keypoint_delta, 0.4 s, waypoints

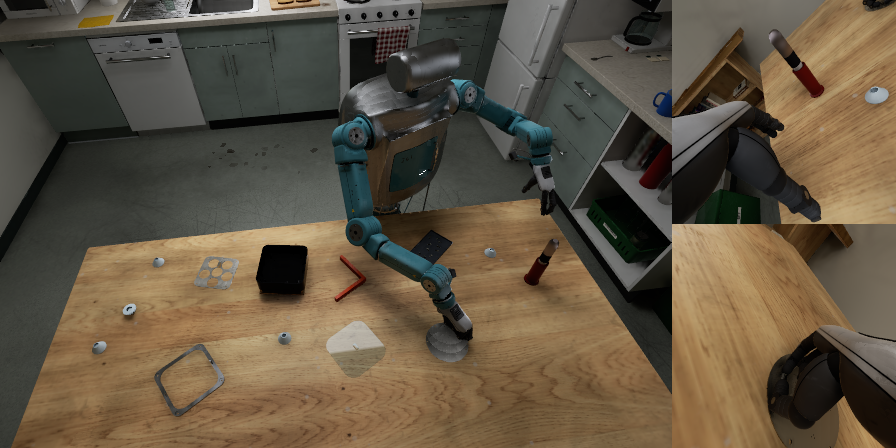R 343 1144 559, 2 100 1, 61 0 -79, 3, tips 17 34 105, 18 60 107, 6 45 63. L 685 999 988, 0 100 0, -30 0 95, 96, tips 15 12 123, 21 -106 124, 4 -106 125. Base. Camera 1902, -2 75 67, 100 3 0

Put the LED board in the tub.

R505499491507500499494500502t502506498i501495498m500499501 L500500500
